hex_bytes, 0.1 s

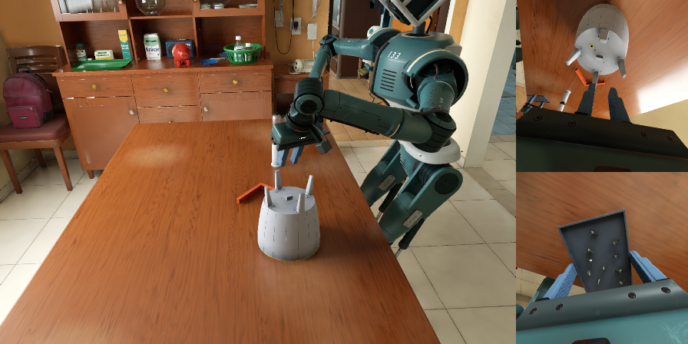R 211 658 1558, -1 100 0, -62 0 78, 96. L 64 440 864, -17 91 38, -92 0 -40, 25. Base. Camera 716, -1 48 88, 100 3 0

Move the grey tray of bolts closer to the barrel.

7E66DC7F78008008003858048047FA800800800C65800800800
